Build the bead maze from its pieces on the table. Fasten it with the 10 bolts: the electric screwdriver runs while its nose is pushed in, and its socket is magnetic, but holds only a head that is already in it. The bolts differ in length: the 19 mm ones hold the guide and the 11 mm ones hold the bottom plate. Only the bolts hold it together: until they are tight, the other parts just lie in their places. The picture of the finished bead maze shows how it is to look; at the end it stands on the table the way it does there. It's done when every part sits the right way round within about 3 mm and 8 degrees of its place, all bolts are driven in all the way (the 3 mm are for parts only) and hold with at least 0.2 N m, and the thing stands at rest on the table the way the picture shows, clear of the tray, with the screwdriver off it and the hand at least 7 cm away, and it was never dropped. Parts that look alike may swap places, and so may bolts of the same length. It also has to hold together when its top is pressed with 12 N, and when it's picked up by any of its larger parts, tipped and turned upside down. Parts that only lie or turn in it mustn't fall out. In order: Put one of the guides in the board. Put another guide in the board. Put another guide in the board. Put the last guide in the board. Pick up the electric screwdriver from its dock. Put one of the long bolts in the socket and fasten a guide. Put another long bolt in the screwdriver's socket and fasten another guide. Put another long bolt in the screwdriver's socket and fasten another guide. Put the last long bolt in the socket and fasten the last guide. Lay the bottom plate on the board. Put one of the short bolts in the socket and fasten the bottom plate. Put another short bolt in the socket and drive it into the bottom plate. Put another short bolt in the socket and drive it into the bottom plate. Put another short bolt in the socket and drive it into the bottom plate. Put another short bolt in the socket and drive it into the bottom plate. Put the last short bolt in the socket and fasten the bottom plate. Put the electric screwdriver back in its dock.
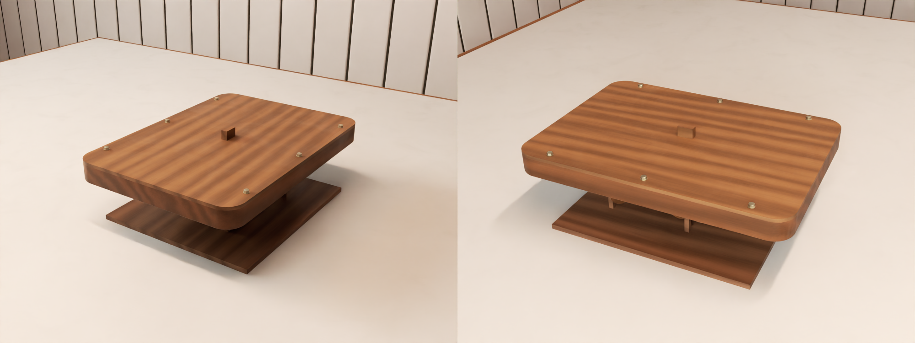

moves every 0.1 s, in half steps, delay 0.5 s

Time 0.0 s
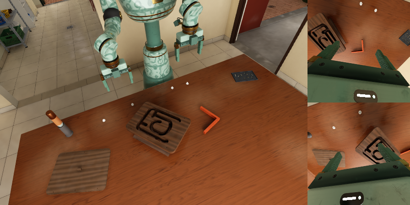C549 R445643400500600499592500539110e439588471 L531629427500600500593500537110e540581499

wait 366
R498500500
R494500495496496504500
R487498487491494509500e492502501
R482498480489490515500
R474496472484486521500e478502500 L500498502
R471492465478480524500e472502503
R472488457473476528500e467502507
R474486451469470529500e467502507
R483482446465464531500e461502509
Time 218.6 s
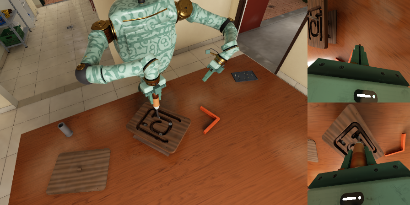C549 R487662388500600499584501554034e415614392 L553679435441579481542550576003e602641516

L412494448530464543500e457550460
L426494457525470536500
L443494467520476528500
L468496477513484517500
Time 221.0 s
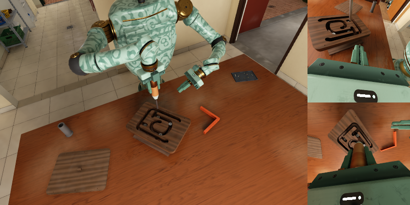C549 R489639391505600501585496552034e415599392 L517674414418547467463501593003e589657499

R514494523
R509496517
R505496510500500498500
hold
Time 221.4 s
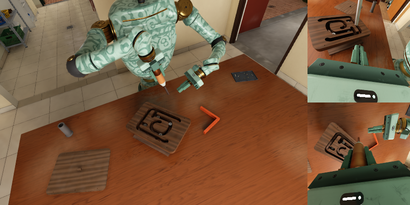C549 R497634403533594512585465539034e410606392 L517674414418547467463501593003e589657499

R500498502
hold
hold
hold
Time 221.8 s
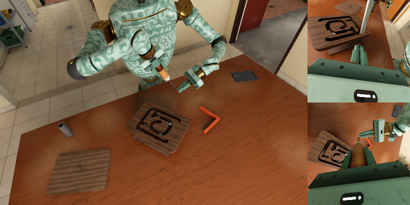C549 R500633408539591515584459535034e410607392 L517674414418547467463501593003e589657499

hold
hold
hold
hold
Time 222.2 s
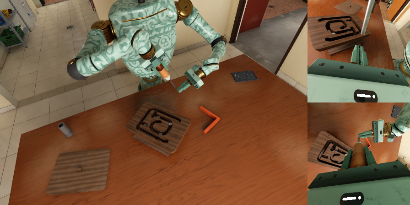C549 R500633408539591515584458535034e410607392 L517674414418547467463501593003e589657499

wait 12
L496494500
L490482495
L486476495
L488480497
L490484499
L492486499
L494486499
L496490500
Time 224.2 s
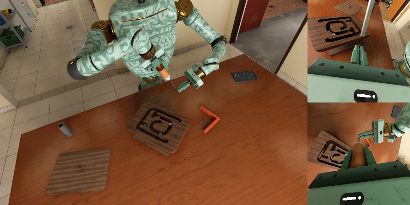C549 R500633408539591515584458535034e410607392 L516673414418547467463501593003e589656498

L496494500
L496496500
hold
hold
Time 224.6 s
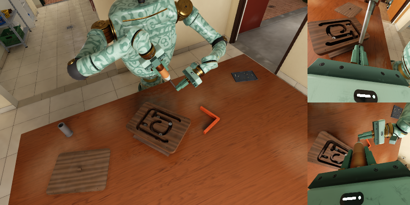C549 R500633408539591515584458535034e410607392 L514669413418547467463501593003e589655496

L500498500
L502498502
L502498504
L498498504
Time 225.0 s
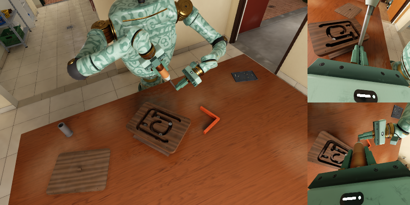C549 R500633408539591515584458535034e410607392 L513668413418547467463501593003e589655495

hold
L498496500
L498494498
L496490498
L496488500
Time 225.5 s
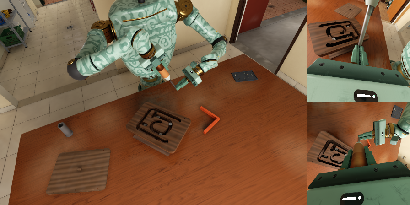C549 R500633408539591515584458535034e410607392 L513668413418547467463501593003e589655495

L496488500
L496490500
L496492500
hold
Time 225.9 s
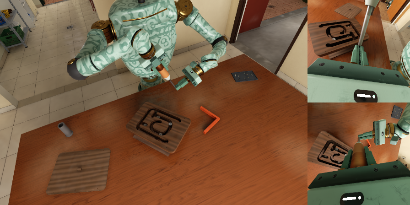C549 R500633408539591515584458535034e410607392 L513667413418548467463501593003e590654495

hold
hold
L498498502
L500502502
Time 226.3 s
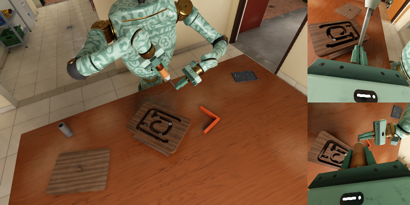C549 R500633408539591515584458535034e410607392 L513666412419548467463501593002e590654494

L502502504
L502502502
L500500502
hold
L500498502
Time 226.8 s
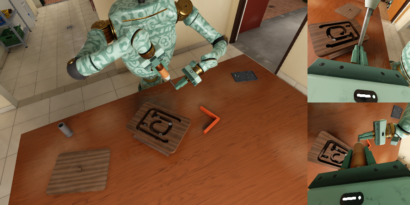C549 R500633408539591515584458535034e410607392 L513667413418548467463501593002e590654495

hold
hold
hold
hold
hold
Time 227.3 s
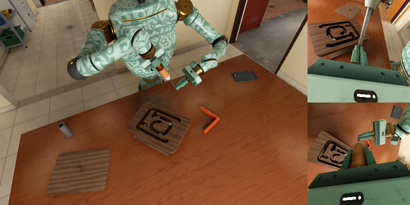C549 R500633408539591515584458535034e410607392 L513667413418547467463501593002e590654495

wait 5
L500500502500500500514
L500500502500500500508
hold
hold
L500498502
L508494505
R498498498 L517488508
R495498484498498504500 L523484510
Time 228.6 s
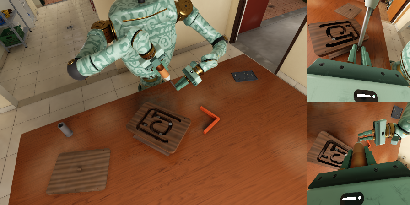C549 R500633408539591515584458535034e410607392 L513667413418547467463501593010e590654495

R491502465495498510500 L525486512
R485508440493496515500 L533492515498502496500e514488519
R481514422490494521500 L544500520499504488500
R478516410488494523500 L564504530500506480500
R479514402488494525500e530490499 L579504539498508476500
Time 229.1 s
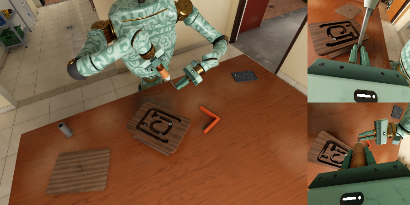C549 R500633408539591515584458535034e410607392 L515666414418547467463501593010e591653496

R477512398486494525500 L590504544499510472500
R477512400486494525500 L596506545499512468500
R477516404486494525500 L600508545499512468500e528454545
R482522412488494523500 L600512547497514468500
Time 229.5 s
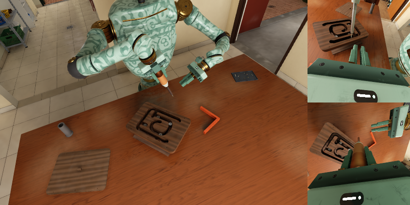C549 R497636394527596511587471540034e413604391 L523665417421552468465503593010e596648502

R488532435 L598516551495520467500
R494538459 L598520551493526467500
R496534480498500500500 L598522551493528469500
R499524490 L600524549493530469500
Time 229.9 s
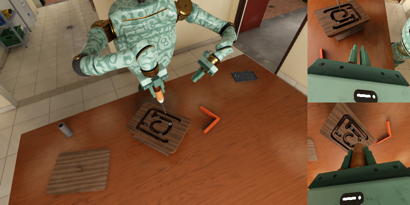C549 R493639375511599504588488545034e419602391 L540666425429565472471510595010e602639509

R500516498 L602530547493530469500
R500512500 L600534545493530469500
R498506502 L595534543495530471500
L593530542496530474500
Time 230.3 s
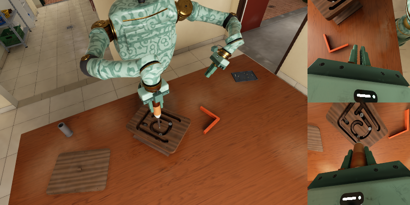C549 R490647360501600499588500548034e426606391 L563670437444580478490520598010e606628521

L594532545498532474500
L596536547498532474500
L596536547498532476500
L594534545498532476500
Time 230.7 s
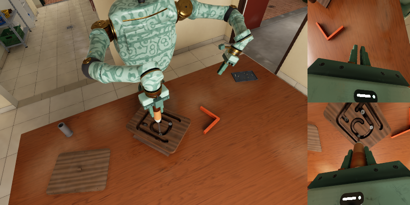C549 R490651359500600499588500548034e425608391 L584676446458590484516524596010e607622528

L595536543498532478500
L597538543500532480500
L596538545502532480500
L594538545502532482500
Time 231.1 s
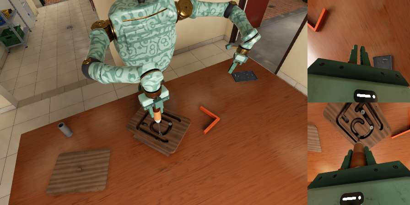C549 R490651360501600499588500548034e425608391 L601682454470595490538522590010e607619531

L592536544501532484500
L591532542503534484500
L581530537503534484500
L568530530501530484500
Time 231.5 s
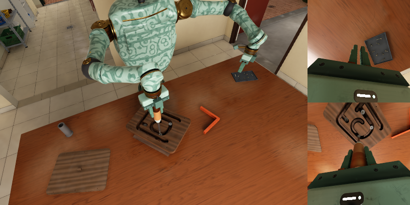C549 R490651360501600499588500548034e425608391 L621690464483598494561515578010e607618533

L550530523501518490500
L535534515
L515536507
R500498500 L502534502
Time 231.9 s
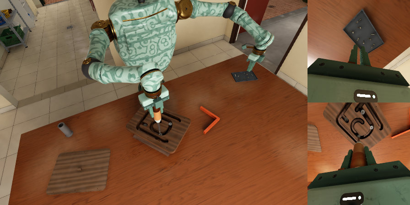C549 R490651360501600499588500548034e425608391 L643698474494600499581505558010e606623532

L498520500
L498506500
L498500500
hold
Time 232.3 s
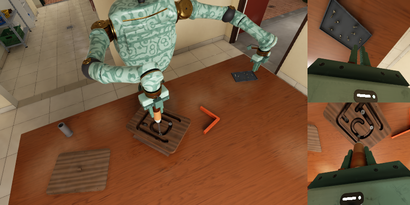C549 R490651360501600499588500548034e425608391 L652704479499600501587500549010e606627529

hold
hold
hold
hold
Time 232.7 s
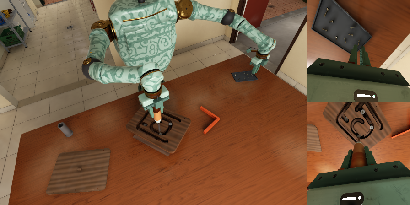C549 R490651359500600499588500548034e426608391 L653709479500600500587500549010e605630528

hold
hold
hold
hold
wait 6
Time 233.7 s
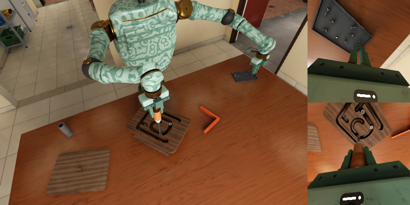C549 R490651359500600499588500548034e426608391 L652709479500600500587500549010e605630528

hold
hold
hold
hold
hold
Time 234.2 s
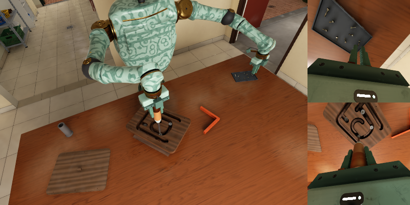C549 R490651359500600499588500548034e426608391 L652709479500600500587500549010e605630528

hold
hold
hold
hold
hold
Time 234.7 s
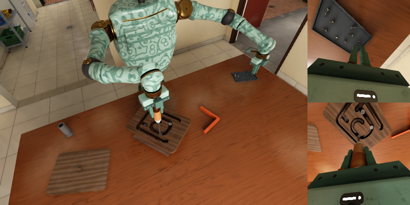C549 R490651359500600499588500548034e426608391 L652709479500600500587500549010e605630528

hold
hold
hold
hold
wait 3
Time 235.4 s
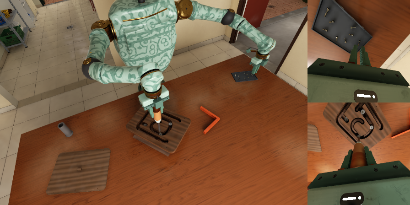C549 R490651359500600499588500548034e426608391 L652709479500600500587500549010e605630528

R500500502 L497502506
R500508502 L493506515500498500500
R500512502 L488510521500496500500
R500510500 L488512521500494500500
R500506500 L493512515
R500504502 L497512508
R500504502 L500510502
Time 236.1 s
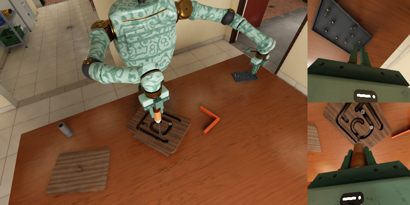C549 R490652359500600499588500548034e426608391 L652709479500600500587500549010e605630528

R500504502 L498510500
R500504502 L498508500
R500502502
R500500502 L500500502500500498497
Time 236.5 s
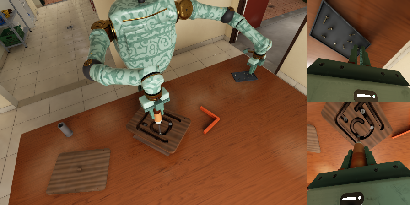C549 R490655359501600499588500548034e426610391 L650712483500600501585500552010e605628532

R500500502
R500500502
R500502502
R498502500 L500500500500504500500
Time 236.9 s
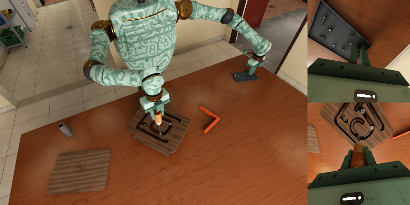C549 R490656360500600499588500548034e426611392 L650714483500600501585500552010e604630531

L498500500500510500500
L496498500500520500500
L496498502500528500500
L498500502500530500500
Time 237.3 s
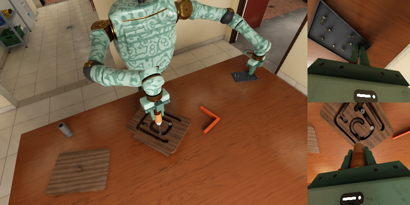C549 R490656360500600499588500548034e426611392 L650714483501600501585499552007e604629531

L498500500500526500500
L498500498500516500500
hold
L498500500500502500503
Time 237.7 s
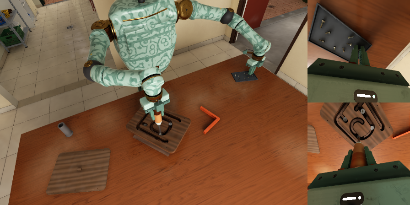C549 R490656360501600499588500548034e425611392 L650714483501600501590499543007e604629531

hold
hold
hold
L500498498
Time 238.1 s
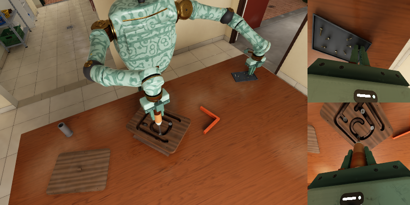C549 R490656360501600499588500548034e425611392 L649714483501600501596499529007e604629532

L501498494
L501500490
L503500490
L503500488
L503500488
L501502490
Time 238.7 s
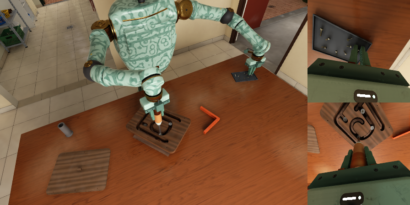C549 R490656360501600499588500548034e425611392 L649714483501600501596499528009e604630531

hold
hold
hold
hold
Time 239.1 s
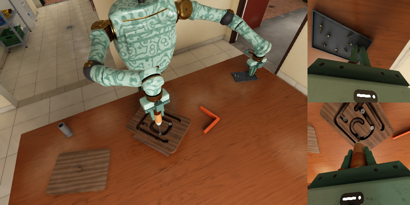C549 R490656360501600499588500548034e425611392 L650714480501600501596499528009e604632529

hold
hold
R500496500
R500492500
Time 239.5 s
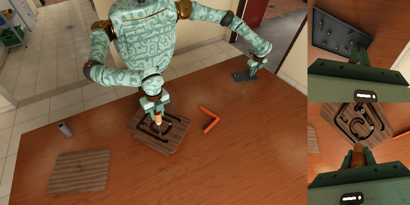C549 R490656360501600499588500548034e425611392 L650714479501600501596499528009e604632528

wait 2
R500498502
R500500500
R500502500
R500502500
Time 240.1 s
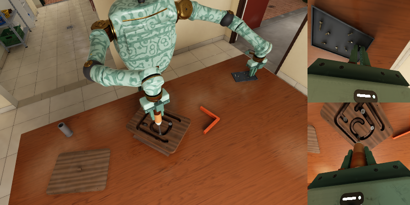C549 R490656359500600499588500548034e426610392 L650714479501600501596499528009e604632529

hold
R500500502
hold
hold
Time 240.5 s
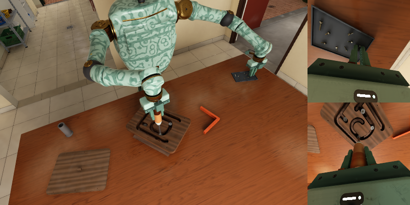C549 R490656359500600499588500548034e425611392 L650714479501600501596499528009e604632529

hold
hold
hold
hold
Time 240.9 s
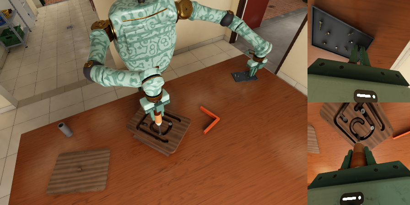C549 R490657360501600499588500548034e426611392 L650714479501600501596499528009e604632529

R500500500
R502504500
R502506500
R500508502
R498508502
R500508502
R500508500
R500508500
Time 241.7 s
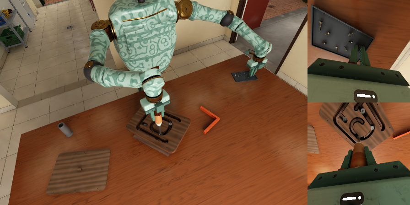C549 R490658359500600499588500548034e426612392 L650714479501600501596499528009e604632529

hold
R500506500
hold
hold
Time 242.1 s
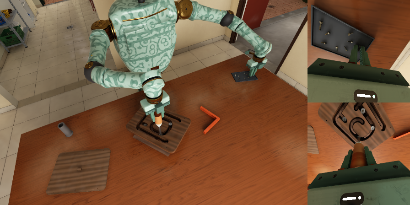C549 R490660360500600499588500548034e426613392 L650714479501600501596499528009e604632528

hold
hold
R500506500
Re496492498
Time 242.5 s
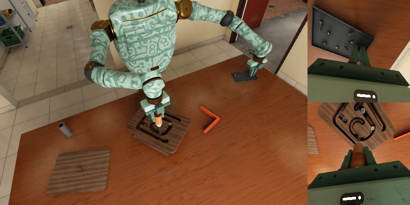C549 R490660360500600499588500548034e426613392 L650714479501600501596499528009e604632528

hold
R500506500
R500508500
hold
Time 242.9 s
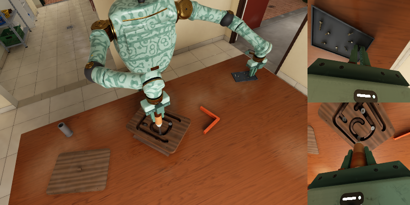C549 R490660360500600499588500548034e426613392 L650714479501600501596499528009e604632528

hold
L500500498
L502500498
hold
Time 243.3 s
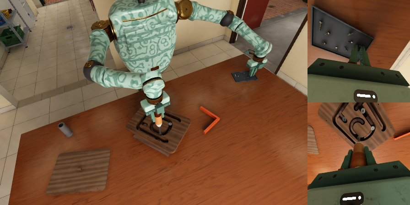C549 R490660360500600499588500548034e426611391 L650714479501600501596499528009e604632529

L502500500500500500497
L500500500
L500500500500500500497
hold
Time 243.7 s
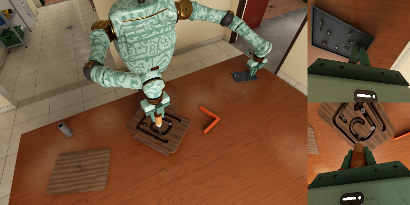C549 R490660360500600499588500548034e425611391 L650714479501600501596499528010e604632528

L500498500
L500482500500500500507
L496464500
L486448495500496502500
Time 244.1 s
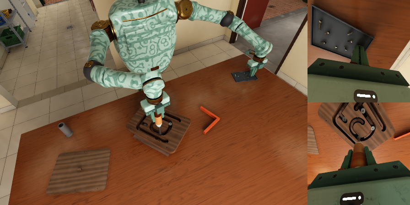C549 R490660360500600499588500548034e425611391 L650714479501600501596499528002e604632528

L471444485499488506500
R500508500 L446450471497476510500
L421462461497466514500
L404470455499460516500
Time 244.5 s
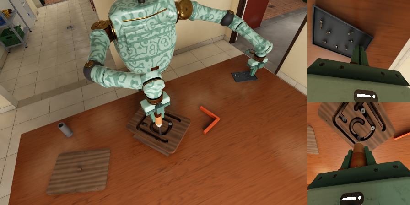C549 R490660360500600499588500548034e426611391 L650711479501600501596499528003e605630530

L398472451498458518500
L398470449498458518500
L398468449498460520500
L396468450500460522500
